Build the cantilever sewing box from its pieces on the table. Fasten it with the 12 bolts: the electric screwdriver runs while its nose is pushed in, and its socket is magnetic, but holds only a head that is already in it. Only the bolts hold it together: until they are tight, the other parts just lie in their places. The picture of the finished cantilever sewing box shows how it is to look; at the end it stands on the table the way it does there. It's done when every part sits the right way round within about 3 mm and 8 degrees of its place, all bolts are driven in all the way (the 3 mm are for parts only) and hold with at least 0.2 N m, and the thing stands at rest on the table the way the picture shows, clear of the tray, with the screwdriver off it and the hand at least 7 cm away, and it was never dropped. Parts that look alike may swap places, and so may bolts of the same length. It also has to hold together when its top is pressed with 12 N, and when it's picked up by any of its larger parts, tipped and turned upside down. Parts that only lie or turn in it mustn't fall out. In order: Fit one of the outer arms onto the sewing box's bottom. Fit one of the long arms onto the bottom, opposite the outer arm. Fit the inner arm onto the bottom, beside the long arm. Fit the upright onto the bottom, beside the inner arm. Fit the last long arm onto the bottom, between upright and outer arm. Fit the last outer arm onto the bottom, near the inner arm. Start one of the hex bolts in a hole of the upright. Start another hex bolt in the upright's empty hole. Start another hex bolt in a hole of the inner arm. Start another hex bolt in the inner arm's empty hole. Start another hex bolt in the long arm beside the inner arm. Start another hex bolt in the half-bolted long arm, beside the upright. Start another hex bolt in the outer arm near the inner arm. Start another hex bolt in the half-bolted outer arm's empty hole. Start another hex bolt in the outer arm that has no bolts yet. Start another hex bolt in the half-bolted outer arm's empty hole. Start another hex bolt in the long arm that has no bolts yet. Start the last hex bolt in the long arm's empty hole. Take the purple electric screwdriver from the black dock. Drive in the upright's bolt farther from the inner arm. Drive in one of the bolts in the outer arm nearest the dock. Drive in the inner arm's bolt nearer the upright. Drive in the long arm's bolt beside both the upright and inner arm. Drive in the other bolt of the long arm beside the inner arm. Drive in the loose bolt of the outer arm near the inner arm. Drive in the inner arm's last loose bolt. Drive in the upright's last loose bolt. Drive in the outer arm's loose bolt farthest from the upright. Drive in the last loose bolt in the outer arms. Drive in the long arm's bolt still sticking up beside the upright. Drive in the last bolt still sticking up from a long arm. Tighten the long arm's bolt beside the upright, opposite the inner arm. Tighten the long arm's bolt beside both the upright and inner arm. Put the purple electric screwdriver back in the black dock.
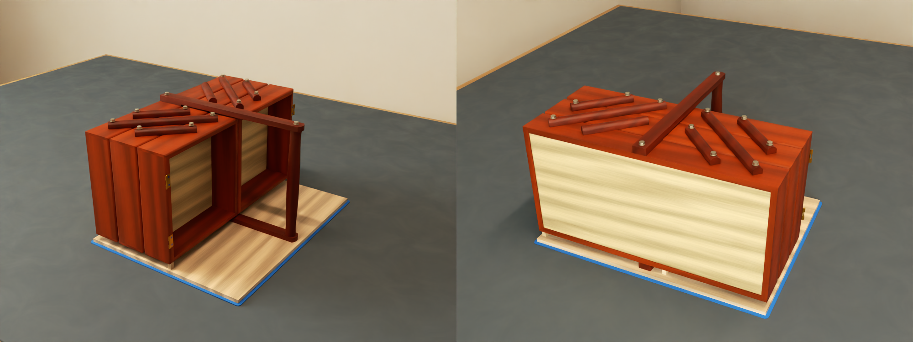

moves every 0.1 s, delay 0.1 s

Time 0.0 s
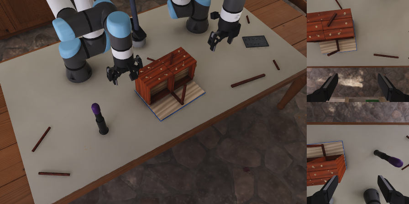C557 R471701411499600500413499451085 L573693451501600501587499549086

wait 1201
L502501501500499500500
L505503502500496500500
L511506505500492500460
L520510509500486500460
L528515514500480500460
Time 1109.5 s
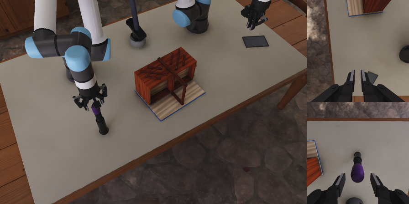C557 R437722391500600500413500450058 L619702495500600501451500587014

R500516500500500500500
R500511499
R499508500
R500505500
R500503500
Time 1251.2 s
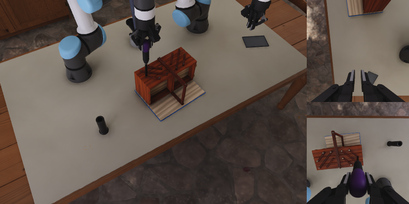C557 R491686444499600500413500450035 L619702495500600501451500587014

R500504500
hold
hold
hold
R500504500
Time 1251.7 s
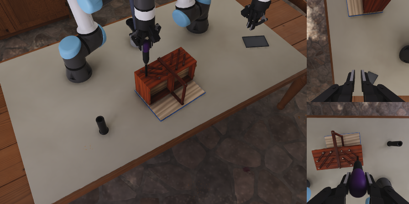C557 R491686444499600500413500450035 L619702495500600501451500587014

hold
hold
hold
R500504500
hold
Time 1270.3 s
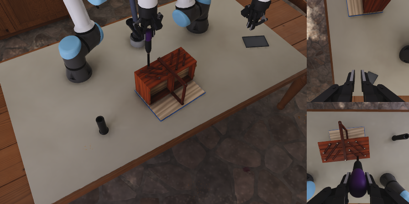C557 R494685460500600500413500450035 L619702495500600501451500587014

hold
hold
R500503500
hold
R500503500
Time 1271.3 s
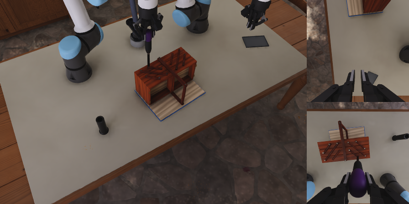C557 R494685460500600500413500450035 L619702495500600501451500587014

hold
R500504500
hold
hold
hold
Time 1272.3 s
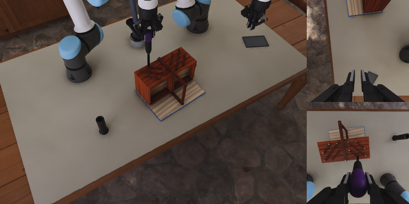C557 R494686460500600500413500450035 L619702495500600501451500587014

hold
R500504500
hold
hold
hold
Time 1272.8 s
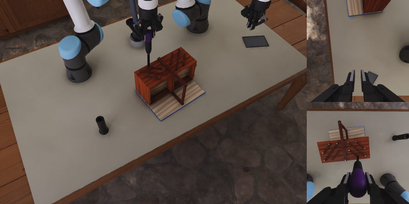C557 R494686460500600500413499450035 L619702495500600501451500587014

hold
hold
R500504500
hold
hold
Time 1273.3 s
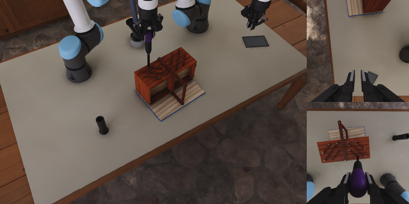C557 R494686460499600500413499450035 L619702495500600501451500587014

hold
R499504500
hold
hold
hold
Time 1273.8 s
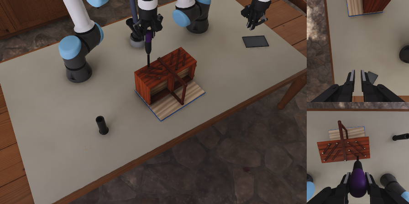C557 R494686460500600500413500450035 L619702495500600501451500587014

R500504500
hold
hold
hold
hold
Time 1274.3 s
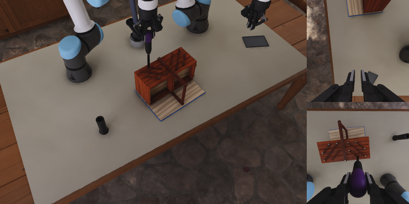C557 R494687460500600500413500450035 L619702495500600501451500587014

R500504500
hold
hold
hold
hold
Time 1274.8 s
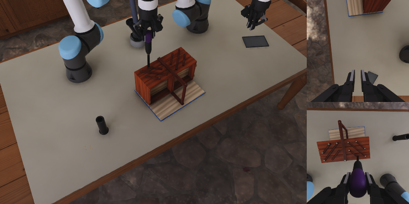C557 R494687460500600500413500450035 L619702495500600501451500587014

hold
R500504500
hold
hold
hold
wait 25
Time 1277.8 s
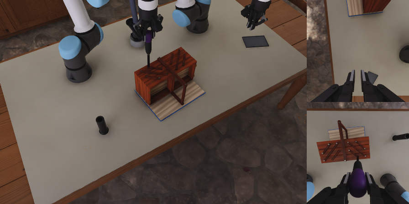C557 R494687460500600500413500450035 L619702495500600501451500587014

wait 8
R500501500
R500499500
R500494501
R501490502
R506486507
R514487513
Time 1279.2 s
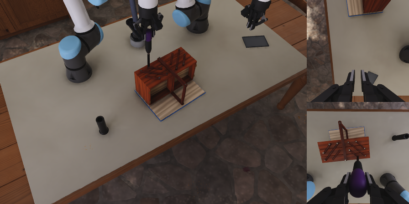C557 R495683461500600500413500450035 L619702495500600501451500587014

R521491521
R525494526
R523497523
R518499518
R510502511
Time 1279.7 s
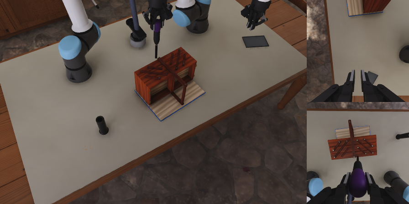C557 R505680471499600499413499450035 L619702495500600501451500587014

R504504505
R501504501
R500502500
hold
R500500500
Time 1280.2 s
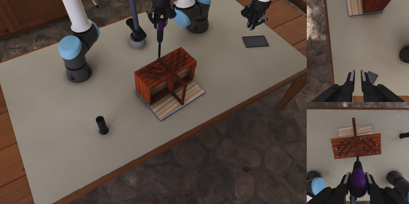C557 R507682473500600500413500450035 L619702495500600501451500587014

hold
hold
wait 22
R500501500
R500503500
R500504500
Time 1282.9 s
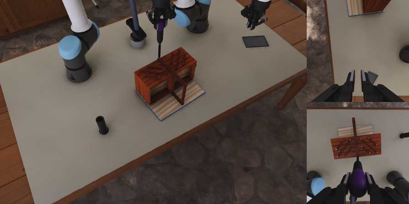C557 R507683473500600500413499450035 L619702495500600501451500587014

R500504500
R500504500
R500505500
hold
hold
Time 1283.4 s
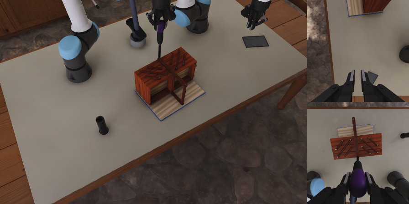C557 R507685473500600500413500450035 L619702495500600501451500587014

hold
hold
R500503500
R500504500
hold
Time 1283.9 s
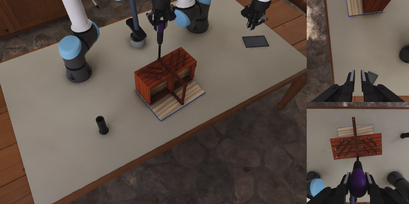C557 R507685473500600500413500450035 L619702495500600501451500587014

hold
R500504500
hold
hold
hold
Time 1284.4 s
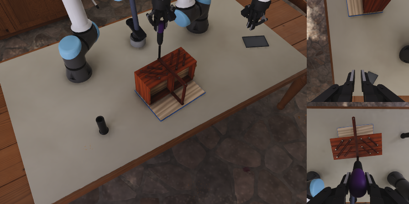C557 R507685473500600500413500450035 L619702495500600501451500587014

R500504500
hold
hold
hold
R500504500
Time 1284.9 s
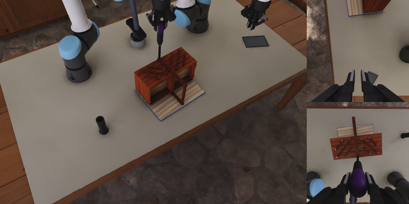C557 R507685473500600500413500450035 L619702495500600501451500587014

hold
R500504500
hold
R500504500
hold
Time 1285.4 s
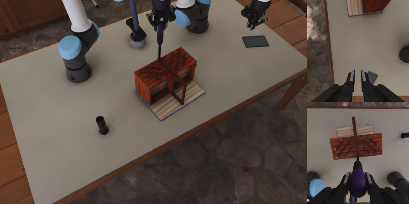C557 R507686473500600500413500450035 L619702495500600501451500587014

R500504500
hold
R500504500
hold
R500504500
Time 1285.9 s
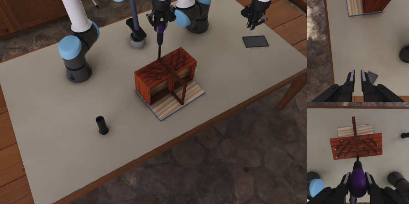C557 R507686473500600500413500450035 L619702495500600501451500587014

hold
R500504500
hold
R500504500
hold
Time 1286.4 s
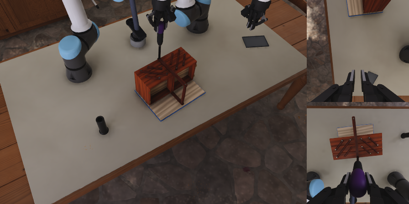C557 R507686473500600500413499450035 L619702495500600501451500587014

R500504500
hold
R500504500
hold
R500504500
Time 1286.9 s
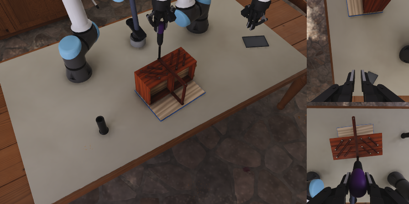C557 R507686473500600500413499450035 L619702495500600501451500587014

hold
hold
R500504500
hold
hold
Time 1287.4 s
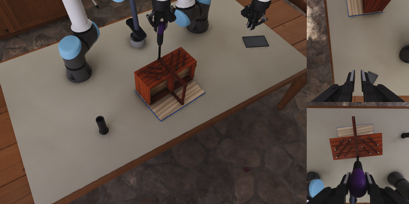C557 R507686473500600500413499450035 L619702495500600501451500587014

R500504500
hold
hold
R500504500
hold
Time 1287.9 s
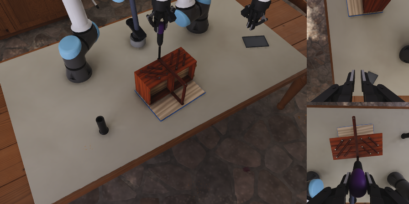C557 R507687473500600500413499450035 L619702495500600501451500587014

hold
hold
R500504500
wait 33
R500501500
R500498500
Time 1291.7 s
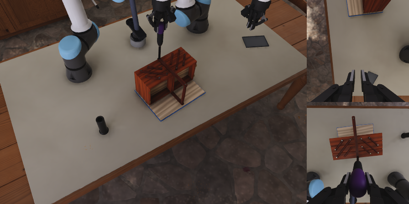C557 R507686473500600500413499450035 L619702495500600501451500587014

R500493500
R503490500
R509486502
R518489504
R528493505
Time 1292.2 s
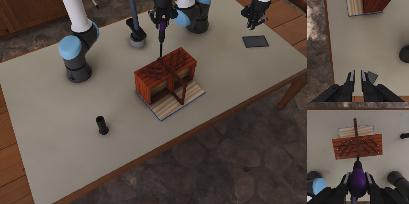C557 R513681474500600499413499451035 L619702495500600501451500587014

R536497507
R539497507
R538497507
R539497507
R536499507
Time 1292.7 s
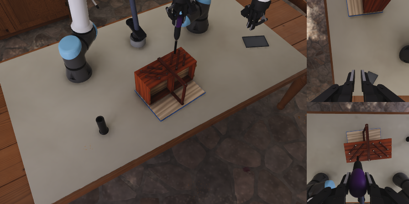C557 R534680478499600499413499451035 L619702495501600501451500587014

R527502505
R518504504
R509504502
R503504500
R500503500
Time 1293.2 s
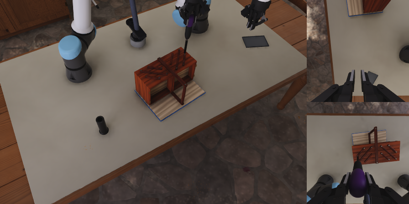C557 R541682479499600499413499450035 L619702495500600501451500587014

hold
R500500500
hold
hold
hold
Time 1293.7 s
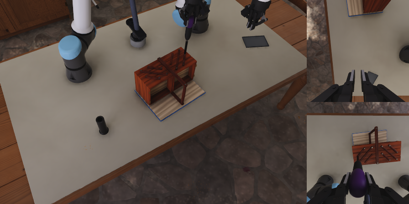C557 R541683479500600499413499450035 L619702495500600501451500587014

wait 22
R500500500
R500502500
R500504500
R500504500
R500504500
R500505500
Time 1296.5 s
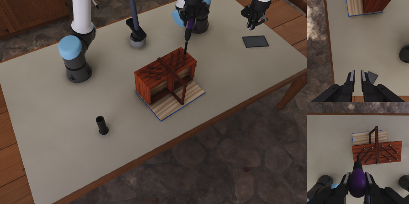C557 R541684480500600499413499450035 L619702495500600501451500587014

hold
R500503500
R500503500
R500504500
hold
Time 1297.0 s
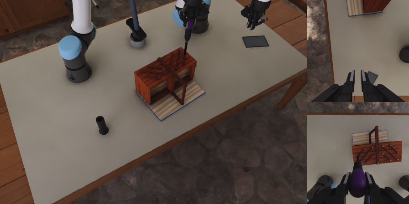C557 R540685480500600499413500450035 L619702495500600501451500587014

R500504500
hold
hold
R500504500
hold
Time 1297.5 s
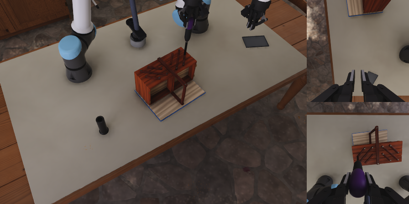C557 R540685480500600499413500450035 L619702495500600501451500587014

R500504500
hold
R500504500
hold
R500505500
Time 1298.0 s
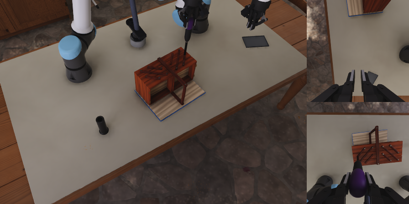C557 R540686480500600499413500450035 L619702495500600501451500587014

hold
hold
hold
hold
hold
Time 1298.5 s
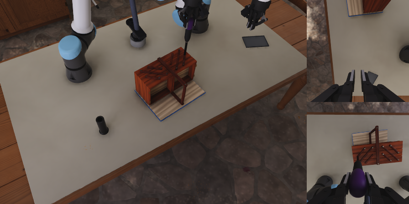C557 R540686480500600499413500450035 L619702495500600501451500587014

R500505500
hold
hold
hold
hold
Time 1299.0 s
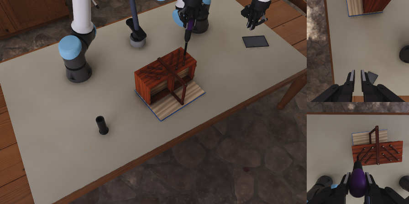C557 R540686480500600499413500450035 L619702495500600501451500587014

hold
R500505500
hold
hold
hold
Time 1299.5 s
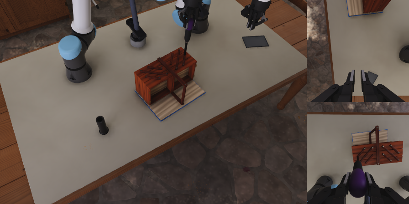C557 R540686480500600499413500450035 L619702495500600501451500587014

hold
hold
hold
R500505500
hold
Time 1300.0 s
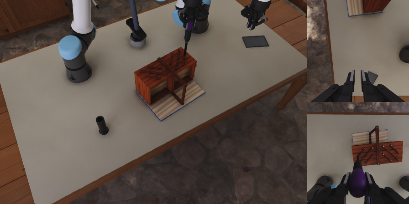C557 R540687480500600499413500450035 L619702495500600501451500587014

hold
hold
hold
hold
hold
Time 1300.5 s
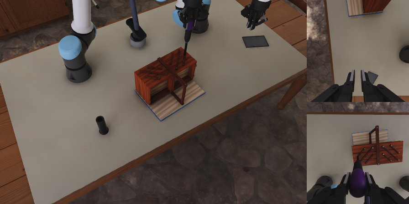C557 R540687480500600499413500450035 L619702495500600501451500587014

R500505500
hold
hold
hold
hold
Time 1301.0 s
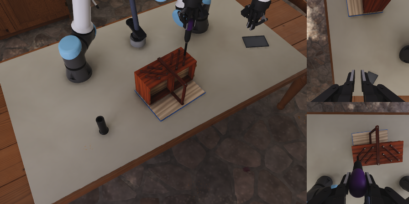C557 R540687480500600499413500450035 L619702495500600501451500587014

hold
hold
hold
hold
hold
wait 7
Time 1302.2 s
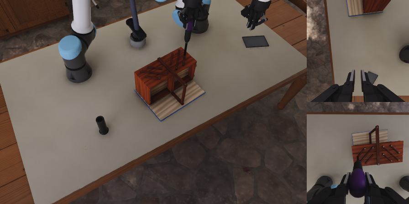C557 R540687480500600499413500450035 L619702495500600501451500587014

hold
hold
hold
hold
hold
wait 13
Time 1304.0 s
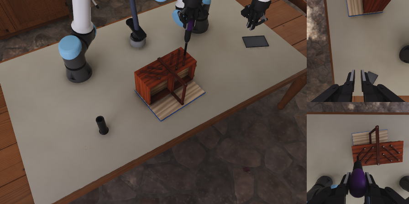C557 R540687480500600499413500450035 L619702495500600501451500587014

hold
hold
hold
hold
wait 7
R500502500
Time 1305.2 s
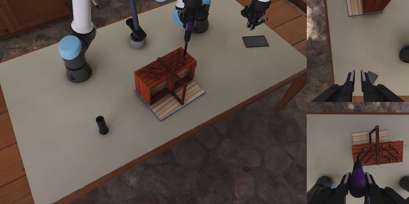C557 R540687480500600499413500450035 L619702495500600501451500587014

R500498499
R500493499
R500490496
R499486490
R497487481
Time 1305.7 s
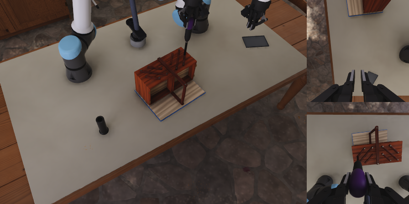C557 R540684478500600499413500450035 L619702495500600501451500587014

R495492471
R495495469
R496499475
R497501483
R499503492
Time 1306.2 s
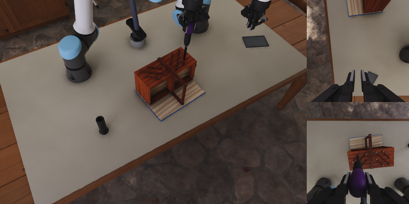C557 R538681464500600500413500450035 L619702495500600501451500587014

R500503498
R500503500
R500502500
hold
hold
